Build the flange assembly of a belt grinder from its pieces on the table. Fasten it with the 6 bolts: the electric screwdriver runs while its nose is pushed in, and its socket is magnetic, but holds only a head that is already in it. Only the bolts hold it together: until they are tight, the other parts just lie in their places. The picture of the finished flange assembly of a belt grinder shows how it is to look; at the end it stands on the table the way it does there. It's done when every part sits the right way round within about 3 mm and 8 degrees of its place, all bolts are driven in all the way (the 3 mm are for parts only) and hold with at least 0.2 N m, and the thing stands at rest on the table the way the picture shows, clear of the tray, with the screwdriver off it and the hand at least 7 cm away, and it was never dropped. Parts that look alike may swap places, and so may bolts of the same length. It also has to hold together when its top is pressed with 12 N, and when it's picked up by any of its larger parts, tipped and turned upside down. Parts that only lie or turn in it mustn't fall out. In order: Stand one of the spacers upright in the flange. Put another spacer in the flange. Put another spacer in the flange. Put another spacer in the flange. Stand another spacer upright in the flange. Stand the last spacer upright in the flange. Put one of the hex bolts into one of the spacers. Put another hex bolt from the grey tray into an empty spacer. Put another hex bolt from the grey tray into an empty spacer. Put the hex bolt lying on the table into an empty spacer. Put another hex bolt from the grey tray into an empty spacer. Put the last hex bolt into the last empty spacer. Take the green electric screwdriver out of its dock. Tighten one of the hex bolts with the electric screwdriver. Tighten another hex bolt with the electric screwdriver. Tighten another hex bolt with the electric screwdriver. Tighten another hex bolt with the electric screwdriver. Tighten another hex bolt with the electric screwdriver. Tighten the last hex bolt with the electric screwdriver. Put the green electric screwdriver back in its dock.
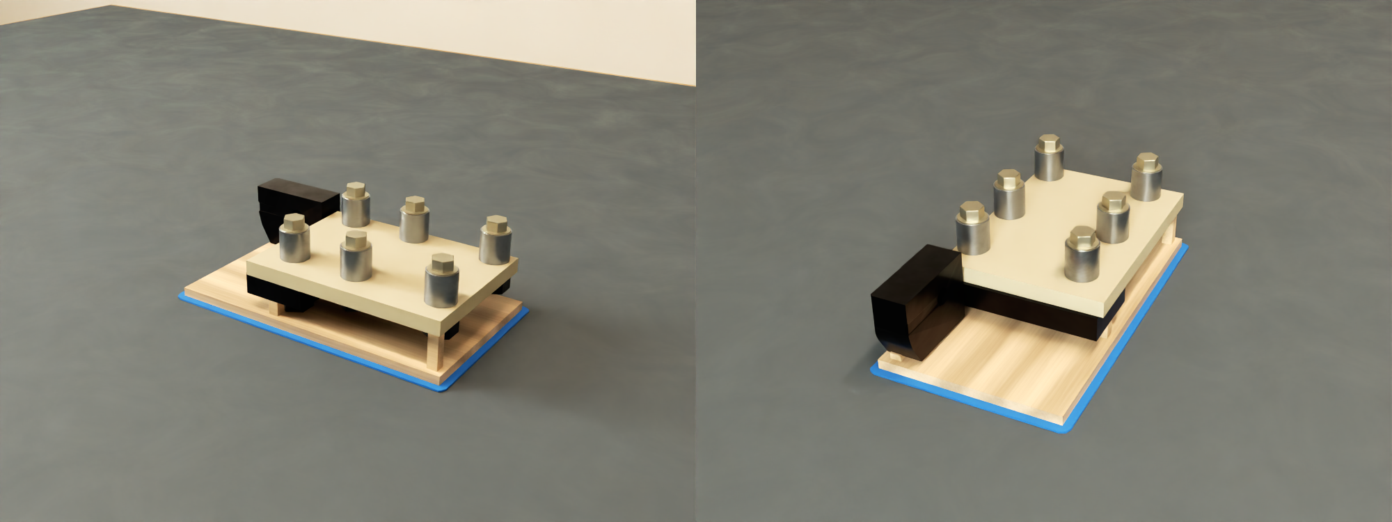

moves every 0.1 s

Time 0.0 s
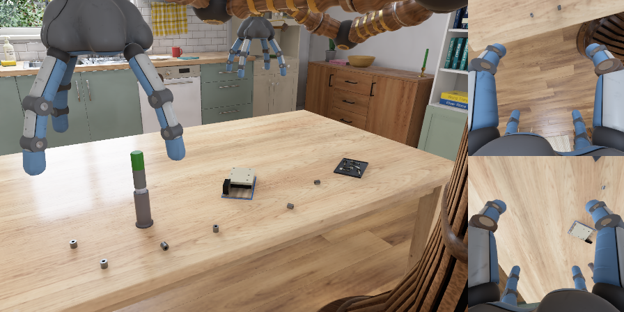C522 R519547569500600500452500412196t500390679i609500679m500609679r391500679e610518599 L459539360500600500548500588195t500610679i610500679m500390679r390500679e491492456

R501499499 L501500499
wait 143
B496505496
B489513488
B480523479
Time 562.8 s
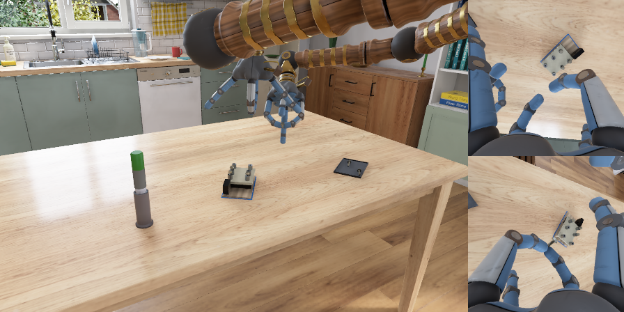C522 R543593541483571432403500525000t500491662i615500677m500508662r376500674e642523534 L516572517500600500488500401022t500521663i643500660m500479663r354500657e492510415

R494486498474523510500 L521489524
R493487497473522513500 L522495524
R493488496472520516500e512541480 L523499522501500500500e524492525
R494490496475518518500 L520500518
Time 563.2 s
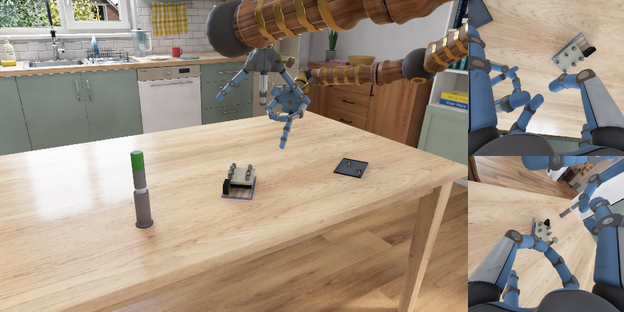C522 R539586541449534421416501554000t500491662i615500677m500508662r376500674e651539527 L525569529500600499492499400022t500521663i643500660m500479663r354500657e502506427

R494491495478517518500 L513499513
R491493491483514514500 L508499507
R486495485490509509500
R484497482496504505500e495512489 L500499499
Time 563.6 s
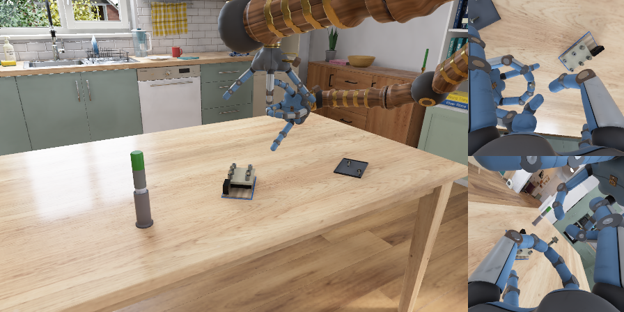C522 R535582539431504427427501569000t500491662i615500677m500508662r376500674e655555517 L529569533500600500492500400022t500521663i643500660m500479663r354500657e506505431

R487499484
R492500490500501501500
hold
R500499498
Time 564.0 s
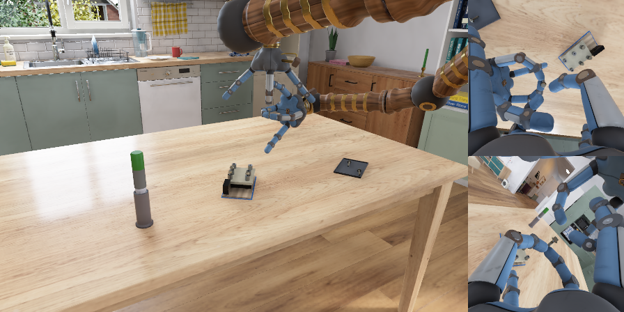C522 R530582534430501429429500570000t500491662i615500677m500508662r376500674e655557515 L529569533500600500492500400022t500521663i643500660m500479663r354500657e506505431

hold
hold
hold
hold
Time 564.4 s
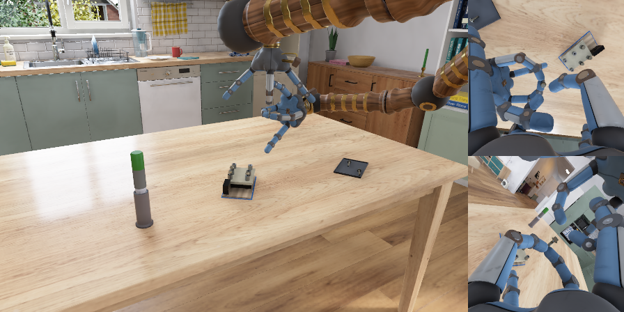C522 R530582534430501429429500570000t500491662i615500677m500508662r376500674e655557515 L529569533500600500492500400022t500521663i643500660m500479663r354500657e506505431

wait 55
L500500498
L501505500
L502509501
Rm500493495 L503512501
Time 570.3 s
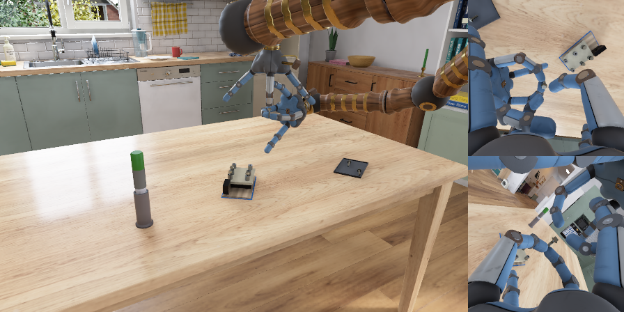C522 R530582534430501429429500570000t500491662i615500677m500508662r376500674e655557515 L530571534500600500492500400022t500521663i643500660m500479663r354500657e507506431

L502512500
L501510499
L500507499
L500503499500500500500
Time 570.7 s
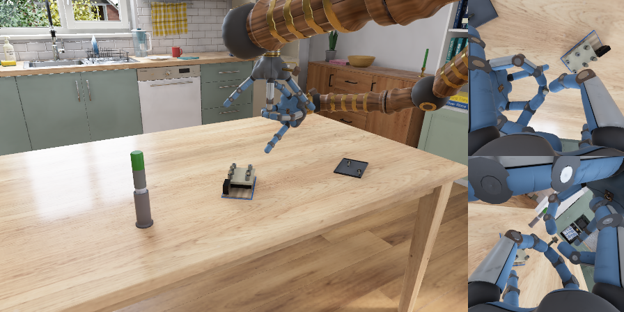C522 R530582534430501429429500570000t500491662i615500677m500508662r376500674e655557515 L530576534500600500492500400022t500521663i643500660m500479663r354500657e508509431

hold
hold
L500499498t500498500i503500497m500501500
Lt500495500m500505500
Lt500495500
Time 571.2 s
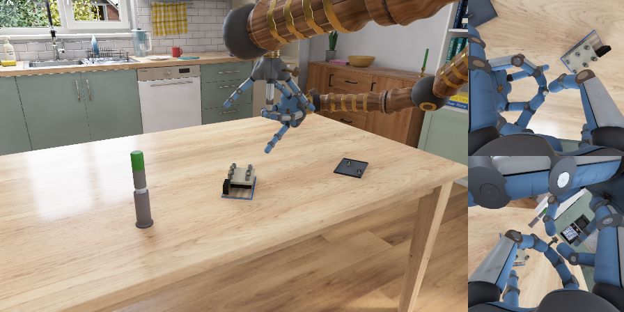C522 R530582534430501429429500570000t500491662i615500677m500508662r376500674e655557515 L530577534500600500492500400019t500519663i643500660m500480663r354500657e508509431

Lt500495500i503500497m500505500
Lt500495500m500505500
Lt500495500m500505500
Lt500500499m500502500
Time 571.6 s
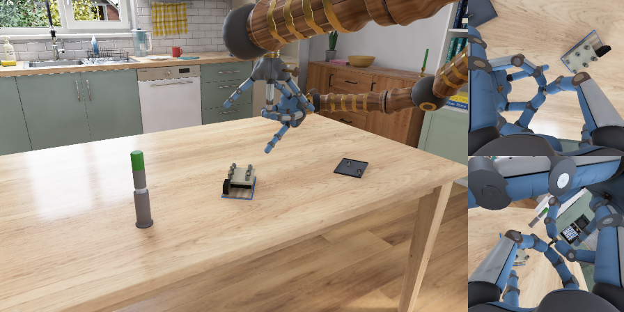C522 R530582534429501429429500571000t500491662i615500677m500508662r376500674e655557515 L530576534500600500492500400009t500514664i642500661m500485664r354500657e508509431

Lt500498498i503500497m500503497r501500501
Lt500497497i500500499m500505495r507500506
Li498500502
Li497500502m500503498r508500506
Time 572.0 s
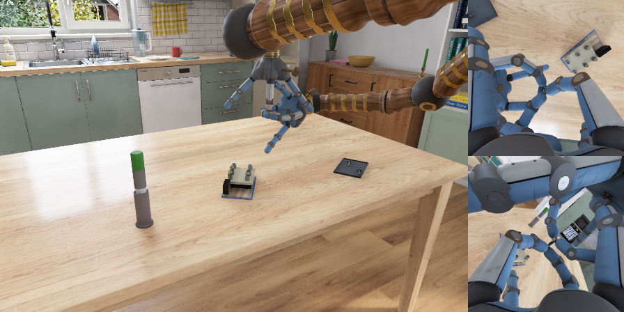C522 R530582534430501429429500570000t500491662i615500677m499508662r376500674e655557515 L530576534500600500492500400005t500512662i639500664m500488661r359500661e508509431

Li498500501r508500506
Rm501493495 Li499500501r508500506
Li501500499r508500505
Lr507500504
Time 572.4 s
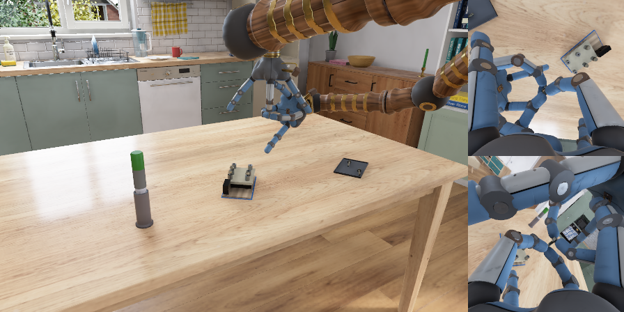C522 R530582534430501429429500570000t500491662i615500677m499508662r376500674e655557515 L530576534500600500492500400005t500512662i634500668m500488661r368500668e508509431

Lr505500503
hold
Li504500497
hold
hold
hold
Lt500498499
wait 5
Lm501502500
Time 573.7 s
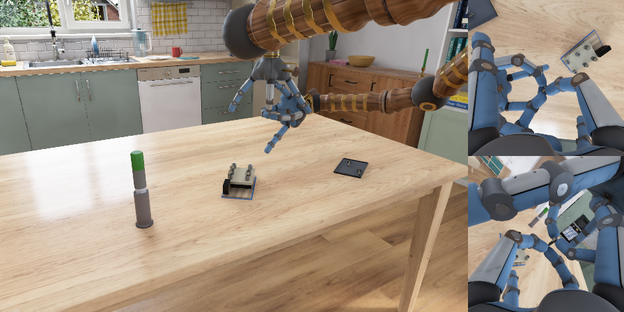C522 R530582534430501429429500570000t500491662i615500677m499508662r376500674e655557515 L530576534500600500492500400004t500512662i632500669m500488661r373500671e508509431

hold
hold
Lm500502499
Rm502493495
hold
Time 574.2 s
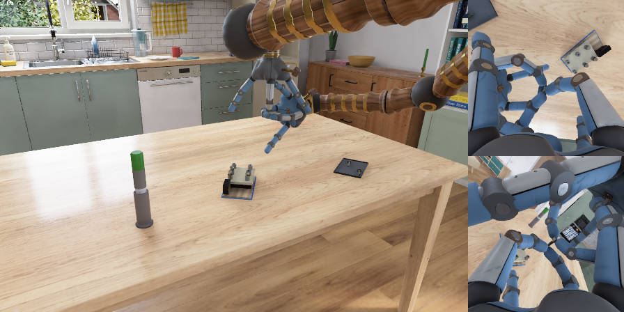C522 R530582534430501429429500570000t500491662i615500677m499508662r376500674e655557515 L530576534500600500492500400004t500512662i632500669m500488661r373500671e508509431

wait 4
Rm500493494
hold
hold
hold
Lm501502499
hold
hold
Li502500498m500501500
Lt500499500i501500499
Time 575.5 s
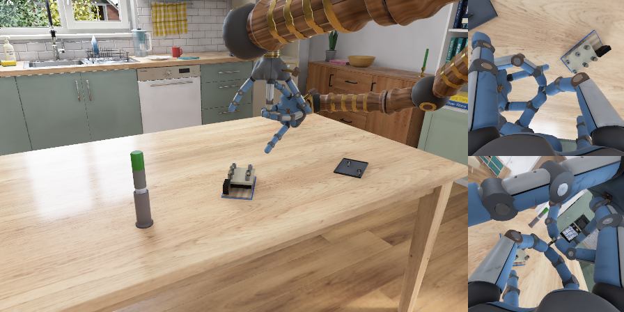C522 R530582534430501429429500570000t500491662i615500677m500508662r376500674e655557515 L530576534500600500492500400004t500512662i632500669m500488661r373500671e508509431

Lt500501500i501500500m500499500
Lt500502500
Lt500503500i503500498m500497500
Lt500503500m500497500
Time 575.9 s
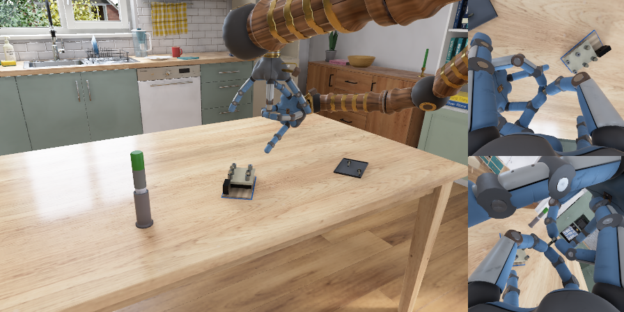C522 R530582534430501429429500570000t500491662i615500677m500508662r376500674e655557515 L530577534500600500492500400007t500514662i632500669m500487661r373500671e508509431

Lt500506500i503500498m500493500r497500498
Lt500506500i507500494m500494501r489500493
Li507500494r486500490
Lt500502501i509500492r487500490
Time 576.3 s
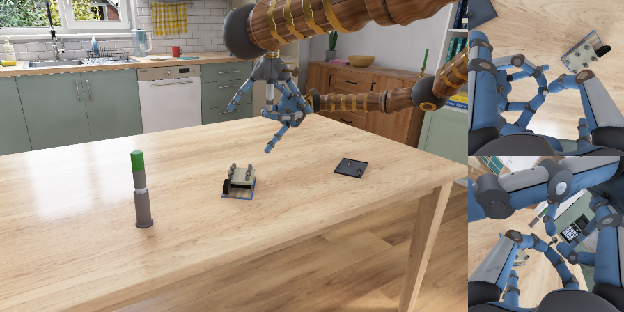C522 R530582534430501429429500570000t500491662i615500677m500508662r376500674e655557515 L530577534500600500492500400019t500520662i635500667m500481662r364500666e508509431

Li510500492r491500493
L501499498i509500493m500499501r494500495
Li508500494
Li505500496
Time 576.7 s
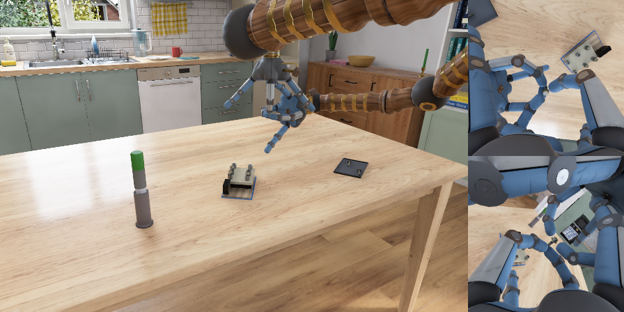C522 R530582534430501429429500570000t500491662i615500677m500508662r376500674e655557515 L530577534500600500492500400021t500520663i643500660m500480663r356500659e508509431

Lt500497500m500502500
Lt500495500m500505500r497500497
Lt500495500
Lt500495500m500505500
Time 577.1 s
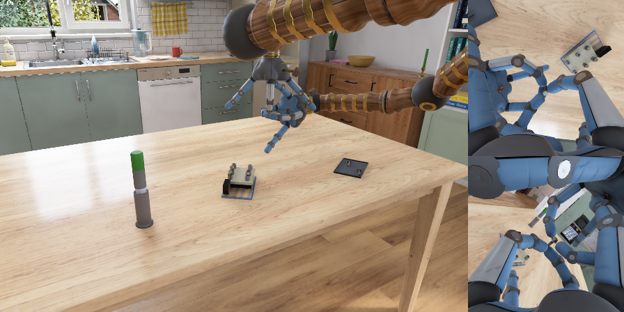C522 R530582534430501429429500570000t500491662i615500677m500508662r376500674e655557515 L530577534500600500492500400013t500516663i646500658m500483663r358500661e508509431

Lt500495500m500505500
Lt500497500m500505500
Lt500499499m500502498
Lt500497497i496500503m500505495r499500499
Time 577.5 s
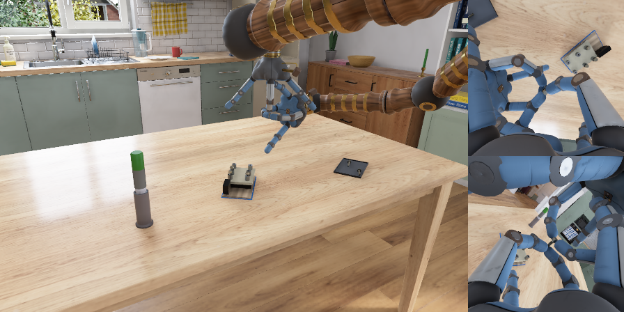C522 R530582534430501429429500570000t500491662i615500677m500508662r376500674e655557515 L530576534500600500492500400008t500514664i646500658m500486664r358500661e508509431

Li493500506r502500501
Lt500496497i492500506m500505497r504500503
L501499498t500497498i492500506r503500502
Li492500506m501503499r501500500
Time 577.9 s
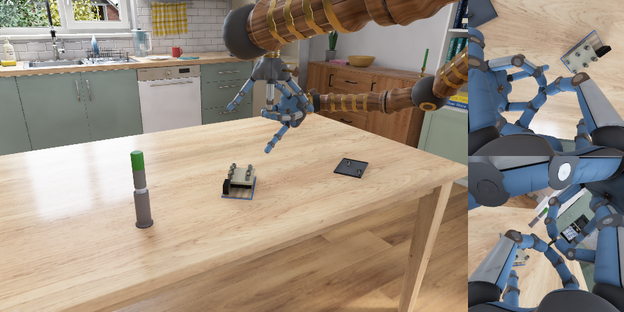C522 R530582534430501429429500570000t500491662i615500677m500508662r376500674e655557515 L530577534500600500492500400004t500512662i637500664m499488661r366500667e508509431

Li492500505m501503499r499500499
Lt500498499i492500505r498500499
Lt500498499i492500505m501503498r498500498
Lt500497499i493500504m501504498r499500499
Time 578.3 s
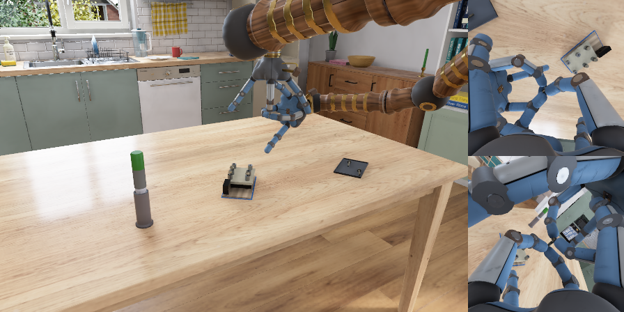C522 R530582534430501429429500570000t500491662i615500677m500508662r376500674e655557515 L530576534500600500492500400003t500511662i628500670m500489661r368500669e508509431

Li492500504
Lt500497498i492500504m501505497r507500504
Rm500493495 Lt500497498i493500504r508500505
Lt500496498i495500503r508500505
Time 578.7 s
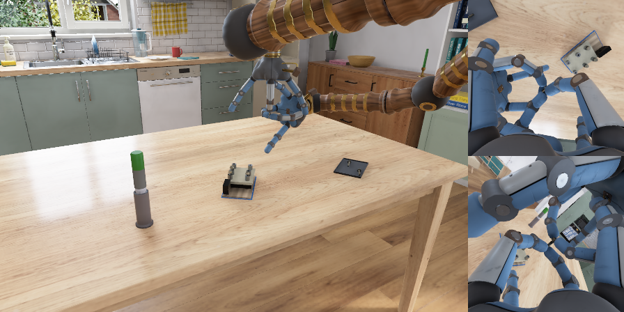C522 R530582534429501429429500571000t500491662i615500677m500508662r376500674e655557515 L530576534500600500492500400002t500511662i620500675m500489662r373500671e508509431

Lr507500504
Li498500501
Lt500497498r503500501
Lr502500501
Li499500500r502500501
Lr503500501
hold
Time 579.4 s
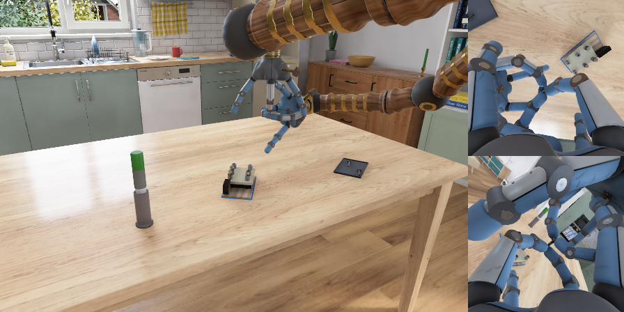C522 R530582534429501429429500571000t500491662i615500677m500508662r376500674e655557515 L530576534500600500492500400002t500510662i615500677m500489662r382500676e508509431

hold
Lr502500501
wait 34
Rt500503498m499495496r496500498
R500499498t500501500m500498499r499500499 L500498498
R500501498t500499500m500501500r501500500 L500497498
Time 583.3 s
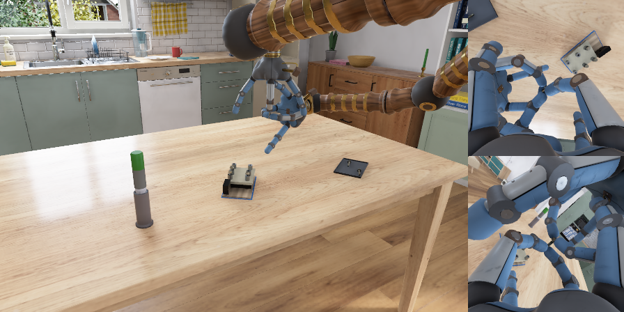C522 R530582534429501429429500571000t500490663i615500677m500508663r375500673e655557515 L530576534500600500492500400002t500510662i615500677m500489662r384500677e508509431

R500504498499500500500t500498500r501500501 L500494499
R501506498t500498500m500502500 L500490499m500506496
R507504504500500500500t500497500m500503500 L498486496
R514502511i510500495m500503500r493500496 L494484492
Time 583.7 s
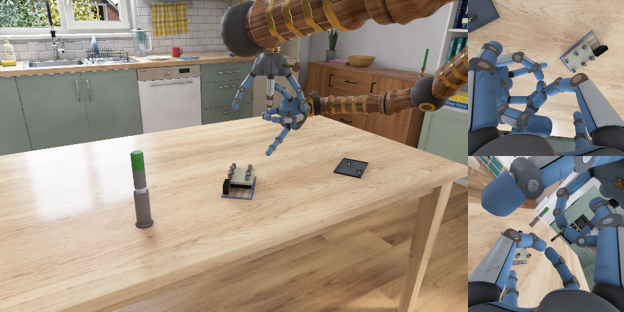C522 R532584536429500429429500571003t500488663i615500677m500511662r375500674e654557515 L529572534500600500492500400002t500510662i615500677m500489662r384500677e508508431

R521500517502498499500t500496500i517500491m500506500r488500492e497486512 L486488485e488494492
R525501517504495496500i517500491r486500490 L479494478500499500500
R526501511510489492500t500497500i516500490r487500490 L474503473500496500500
R526503501515483488500i514500490r489500491 L475511470500493500500
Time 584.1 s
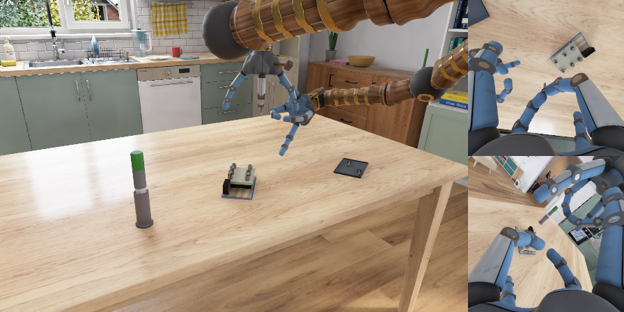C522 R543586542438513422422500562012t500484663i635500666m500516662r360500663e655550520 L520571524500600501496501400002t500510662i616500677m500489662r384500677e499508423

R526503497519479487500i512500491 L481522472499488499500
R527504495522477487500i508500493e486459524 L488531476499483499500e492521482
R527504494524476488500r498500498 L492536480499479500500
R527504493525475490500i501500499 L493538482500478500500
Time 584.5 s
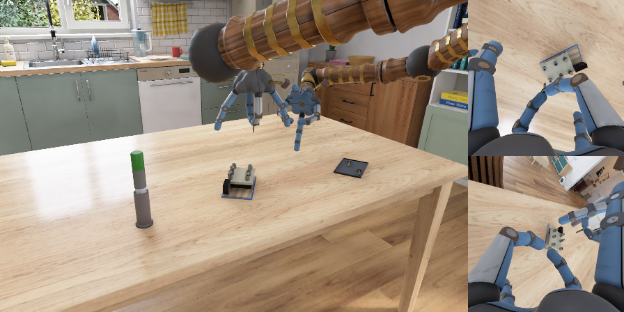C522 R555590540470547417406499533013t500484663i642500661m500516663r355500659e654536530 L515585515500600500523500403002t500510662i616500677m500489662r384500677e493517413

R527505493524474493500i505500496 L494539482500479500500
R526506494523473495500i505500496r497500498e493472512 L494537482500480500500e501524485
R524507495522470497500 L496533484500482500500
R522507495520468500500r498500498 L497527486500485500500t500496497
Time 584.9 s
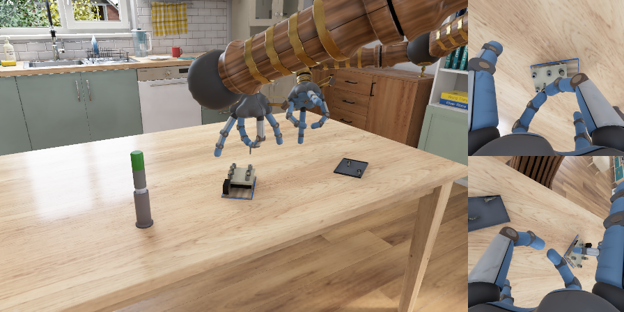C522 R568594539505574433400499492013t500484663i645500658m500516663r355500658e654525535 L513601508501600500550499413002t500510662i616500677m500489662r384500677e493529406

R521508494517466502500e493483507 L498519490500489501500
R520509495514465503500 L498511494500493501500
R519510497511464504500e493482506 L499505496500496500500
R517510497509463505500e494474508 L500501498
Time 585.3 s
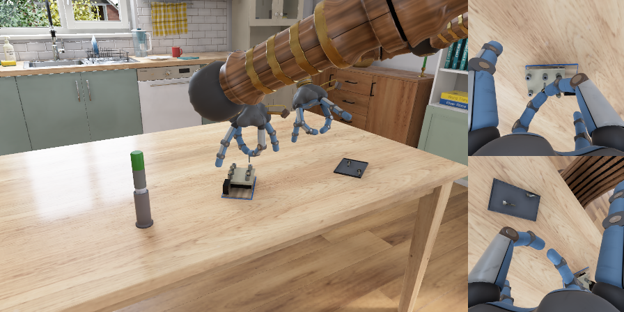C522 R577599539529586458418499442013t500484663i645500659m500516663r354500658e655518537 L512606506500600499558499419002t500510662i616500677m500489662r384500677e494533403

R517509498508463506500
R517509499507463507500e506487504
R518510499506463507500
R519510499505464508500
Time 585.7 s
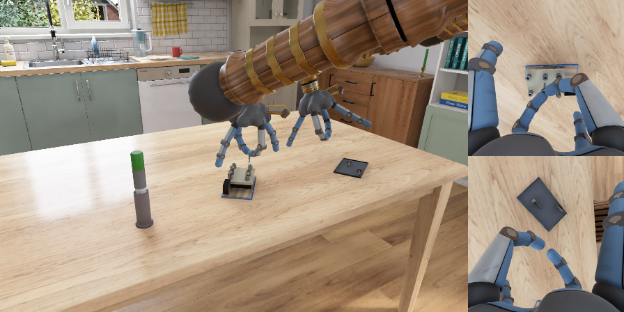C522 R585604540535592485463500407013t500484663i645500659m500516663r354500658e659510540 L512606506500600499558499419002t500510662i616500677m500489662r384500677e494533403

R519510498503464509500e525492501
R520510498502464509500
R520510499501464510500e535501497
R519511499499464510500
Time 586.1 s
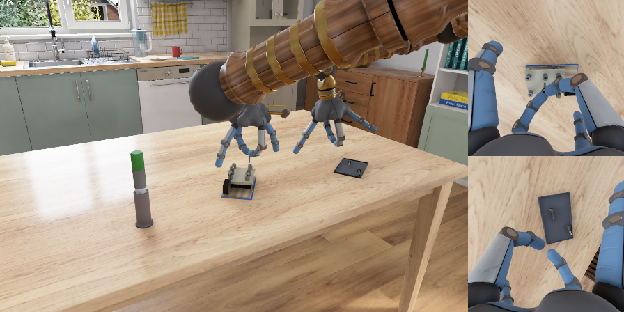C522 R593609540524597504517500402013t500484663i645500659m500516663r354500658e673508540 L512606506500600499558499419002t500510662i616500677m500489662r384500677e494533403

R519510500497463509500
R519510501496463509500
R519511500495464508500
R519511500495465508500
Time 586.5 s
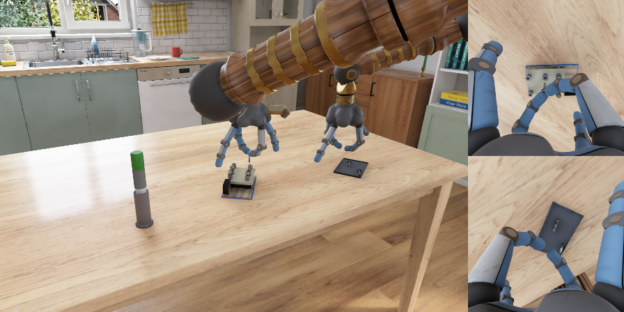C522 R601615541509599507567499426013t500484663i645500659m500516663r354500658e690506537 L512606506500600500558499419002t500510662i616500677m500489662r384500677e494533403

R517509501494468507500
R515507501494473505500
R511505501496481503500
R507503500497488502500e505496499
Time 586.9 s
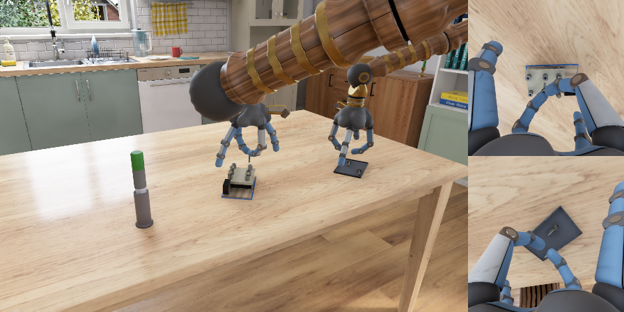C522 R606618542501600501589500455013t500484663i645500659m500516663r354500658e700504534 L512606506500600500558499419002t500510662i616500677m500489662r384500677e494533403

R504501500498494501500
hold
hold
hold
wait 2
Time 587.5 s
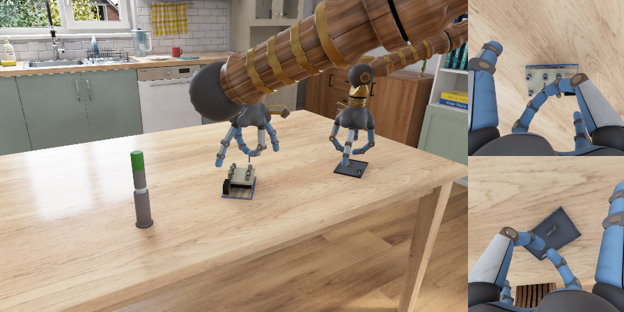C522 R607618542500600499591500458013t500484663i645500659m500516663r354500658e701503534 L512606506500600500558499419002t500510662i616500677m500489662r384500677e494533403

hold
Lm499506497
hold
Lm499506496
hold
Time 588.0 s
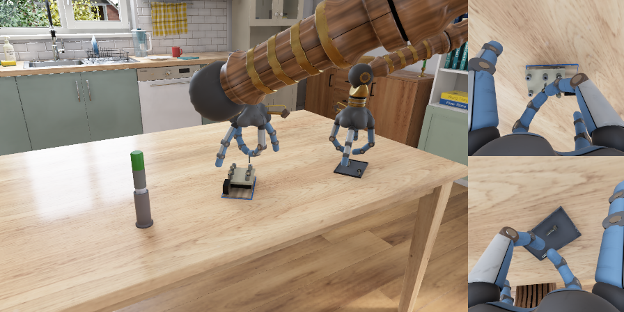C522 R607618542500600499591500458013t500484663i645500659m500516663r354500658e701503534 L512606506500600500558499419002t500510662i616500677m499489662r384500677e494533403

Lt500498499i503500499m500504497r497500498
Li506500497r494500497
Li508500496r492500496
Lt500497498i507500496r493500496
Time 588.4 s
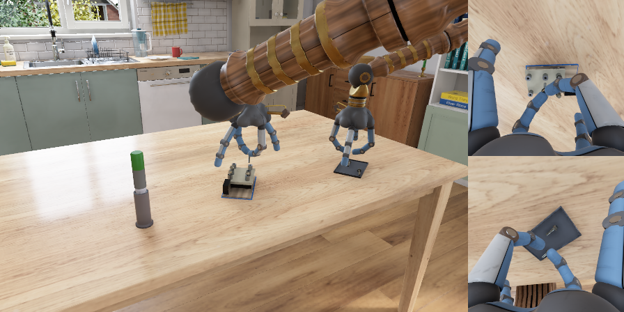C522 R607618542500600499591500458013t500484663i645500659m500516663r354500658e701503534 L512606506500600500558499419002t500511663i620500675m499489662r380500675e494533403

Li506500497r495500497
Lr496500498
hold
hold
Li501500500
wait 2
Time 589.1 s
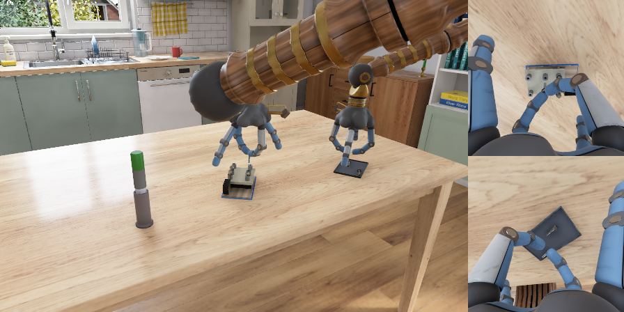C522 R607618542500600499591500458013t500484663i645500659m500516663r354500658e701503534 L512606506500600500558499419002t500511663i627500671m499489662r373500672e494533403

hold
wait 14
Lm501504497
hold
hold
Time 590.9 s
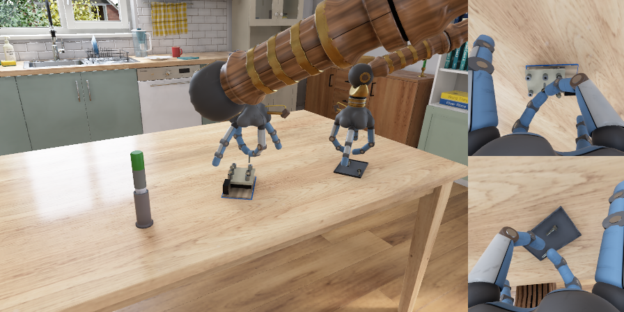C522 R607618542500600499591500458013t500484663i645500659m500516663r354500658e701503534 L512606506500600500558499419002t500511663i627500672m500489662r373500672e494533403

hold
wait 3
Lm499504497
hold
hold
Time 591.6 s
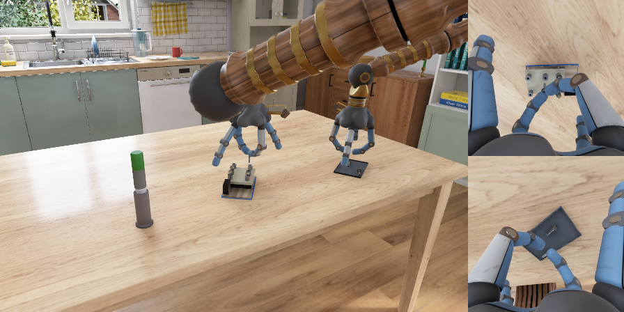C522 R607618542500600499591500458013t500484663i645500659m500516663r354500658e701503534 L512606506500600500558499419002t500511663i627500672m500489662r373500672e494533403

hold
hold
Lm500504497
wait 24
Lm501503498
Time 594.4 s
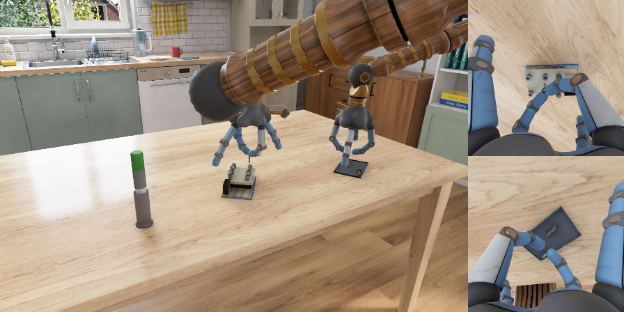C522 R607618542500600499591500458013t500484663i645500659m500516663r354500658e701503534 L512606506500600500558499419002t500511663i627500672m500489662r373500672e494533403

hold
hold
Lm500504497
hold
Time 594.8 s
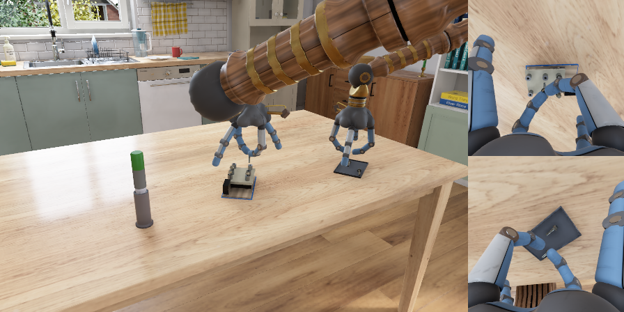C522 R607618542500600499591500458013t500484663i645500659m500516663r354500658e701503534 L512606506500600500558499419002t500511662i627500672m500489662r373500672e494533403

hold
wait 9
Lm499504497
hold
hold
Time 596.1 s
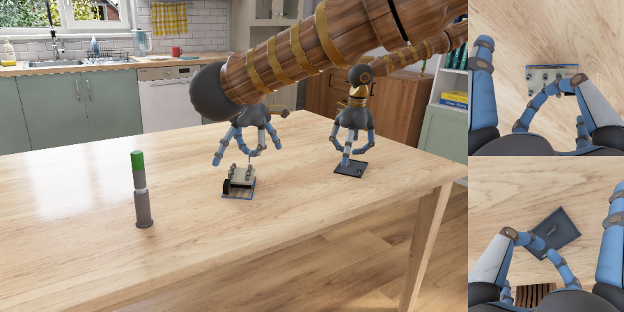C522 R607618542500600499591500458013t500484663i645500659m500516663r354500658e701503534 L512606506500600500558499419002t500511662i627500672m500489662r373500672e494533403

hold
hold
hold
hold
hold
hold
hold
hold
hold
Lm500504497
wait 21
L500501498
R500499498501499500500 L499506498501500500500
